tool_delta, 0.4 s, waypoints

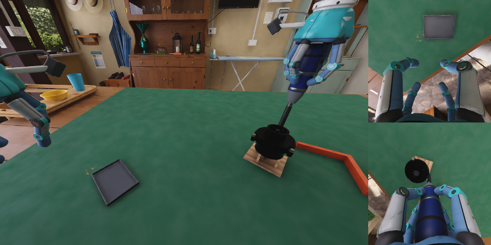R 280 75 321, 3 100 1, 94 -3 33, 27, tips 0 -20 122, 21 0 122, 0 20 123, -21 0 122. L -276 142 172, 0 100 0, 100 0 0, 60, tips 0 36 123, 36 0 123, 0 -37 123, -37 0 123. Base. Head 0 32. Camera 311, 0 52 85, 100 0 0

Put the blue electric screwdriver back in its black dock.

R500501480500500500485t499528481i460503466m498456459r541503466 L500500500500500500499t500500500i501500500m500500500r500500500 B500500500 E499501
